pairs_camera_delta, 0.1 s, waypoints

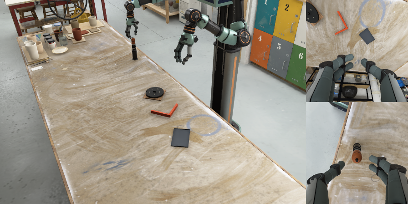R -169 -551 2382, 6 82 57, -62 48 -62, 58, tips 0 -38 146, 12 37 147, -12 36 147. L 151 -221 1540, -21 92 33, 61 39 -69, 17, tips 0 18 146, 12 -16 146, -12 -16 146. Base. Camera 1108, -6 -82 -57

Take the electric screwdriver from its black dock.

R: position x=+9 y=+25 z=+19 rotation rx=+0.0 ry=+0.0 rz=-0.1 grip=-1 thumb thumb_x=+0 thumb_y=+0 thumb_z=+0 index index_x=+0 index_y=+0 index_z=+0 middle middle_x=+0 middle_y=+0 middle_z=+0 | L: position x=+0 y=-1 z=+0 rotation rx=+0.2 ry=+0.3 rz=-0.1 grip=+1 thumb thumb_x=+0 thumb_y=+0 thumb_z=+0 index index_x=+0 index_y=+1 index_z=+0 middle middle_x=+0 middle_y=+0 middle_z=+0 | base forward=+0 left=-1 turn_left=+0.0
